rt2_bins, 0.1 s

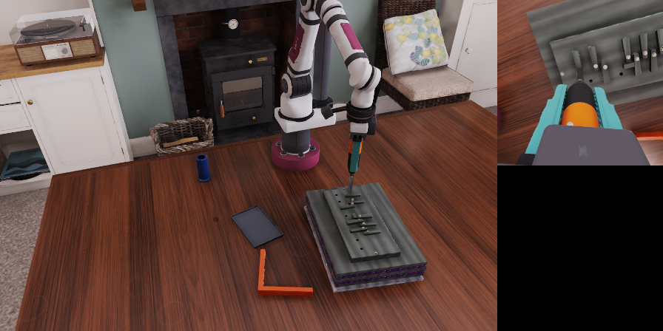R 346 37 965, 0 0 -100, 89 -45 0, 30. Camera 1127 -416 1604, -79 17 -59, 25 97 -5

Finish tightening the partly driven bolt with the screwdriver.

0 128 128 127 128 128 128 255
